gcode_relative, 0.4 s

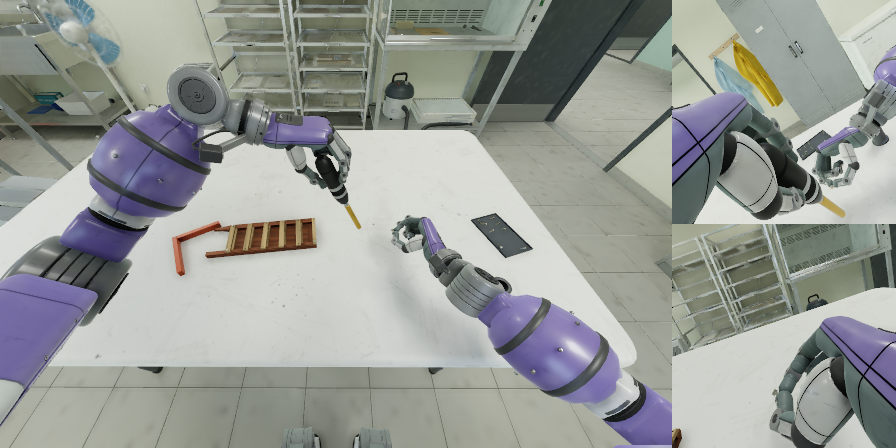R 514 -146 860, 48 68 -55, 87 -44 22, 0, tips 18 38 107, 19 51 108, 6 43 70, -10 41 62. L 493 6 1048, 3 -43 -90, -10 90 -43, 22, tips 15 -25 124, 24 -62 125, 6 -61 126, -10 -43 56. Base. Head 0 50. Camera 164 0 1308, 64 0 -77, 0 -100 0

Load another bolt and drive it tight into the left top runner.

T1 G91 G1 X-24.5 Y52.3 Z8.6 A11.8 B-2.7 C-6.4 S0.4
T2 G91 G1 X0.0 Y0.0 Z0.0 A0.0 B0.0 C0.0 S6.8
